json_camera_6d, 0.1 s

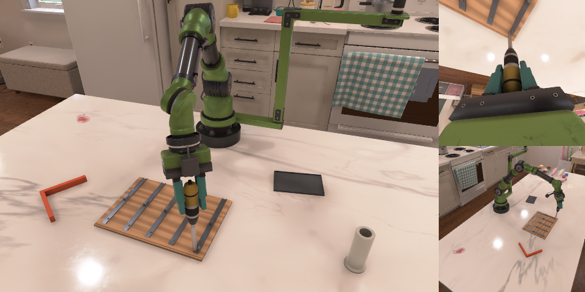R -58 125 677, 10 97 24, 95 -16 26, 35. Camera 632, -1 -84 -54
{"arm": {"position": [-0.058, 0.125, 0.677], "rotation": [-0.291, -0.207, 0.934, 0.952, -0.160, 0.261], "gripper": 0.035}}

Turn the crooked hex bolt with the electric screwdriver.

{"arm": {"position": [-0.058, 0.124, 0.677], "rotation": [-0.290, -0.208, 0.934, 0.952, -0.160, 0.260], "gripper": 0.000}}
